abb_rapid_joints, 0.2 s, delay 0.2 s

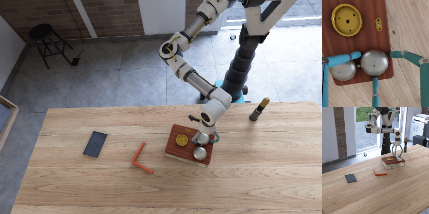R joints 54 51 -61 98 67 -92 -83, 581 -328 845, 0 -1 -100, -56 83 0, 80, tips 0 -46 199, 40 23 200, -40 23 199. Torso joints 396. Base. Camera 936 -462 1808, -49 -9 -86, -2 100 -9
MoveAbsJ [54.1,50.7,-60.8,97.9,67.3,-92.3,-82.9], vmax, fine, tool0;
g_MoveTo 79.7;
Set_thumb [0.0,-46.2,199.4];
Set_index [40.0,23.5,199.6];
Set_middle [-39.8,23.3,199.4];
Set_torso [395.5];
Set_base [0.0,0.0,0.0];

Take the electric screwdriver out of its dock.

MoveAbsJ [55.6,51.2,-59.8,99.2,68.7,-94.7,-82.4], vmax, fine, tool0;
g_MoveTo 80.0;
Set_thumb [0.0,-46.5,199.4];
Set_index [40.3,23.6,199.6];
Set_middle [-39.5,23.0,199.4];
Set_base [0.0,0.1,0.0];
